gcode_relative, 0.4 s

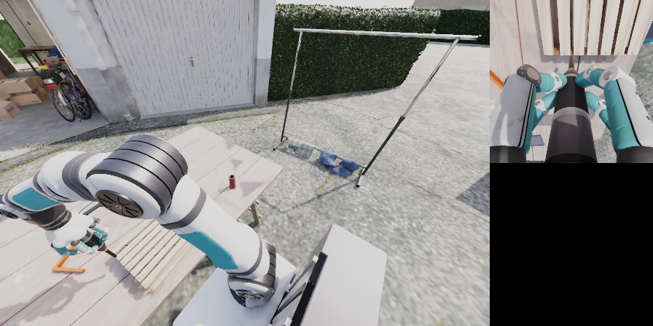R 544 265 1012, 0 -1 -100, -68 73 -1, 28, tips 0 -23 145, 22 -8 145, 13 17 144, -13 17 144, -21 -8 145. Base. Head -51 42. Camera -5 123 1590, 46 -58 -67, -78 -62 0

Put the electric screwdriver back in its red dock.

G91 G1 X-0.8 Y-6.7 Z0.5 A0.0 B0.0 C0.0 S12.9
M100 (thumb) 0.0 -1.0 0.0
M100 (index) -0.4 -1.0 0.0
